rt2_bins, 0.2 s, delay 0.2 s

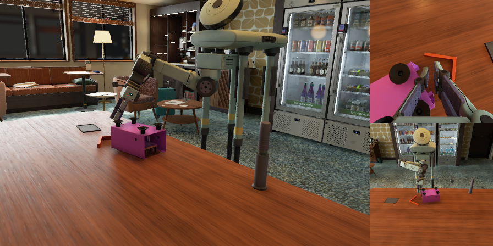R 776 8 131, 46 -15 -88, -31 -95 0, 11. Base. Camera 1324 1181 419, -61 -76 -24, -78 62 2

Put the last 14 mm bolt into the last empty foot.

0 129 126 126 124 111 165 232 128 128 128
